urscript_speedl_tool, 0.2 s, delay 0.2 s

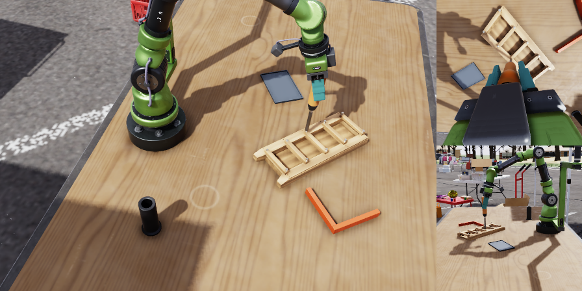R 265 700 828, 26 97 -1, -6 0 -100, 39. Camera 888, 1 74 67, 100 -1 0

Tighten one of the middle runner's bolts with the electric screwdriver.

speedl(in_tool([0.000, 0.000, 0.003, 0.00, 0.00, 0.00]), a=5)
rq_move(176)
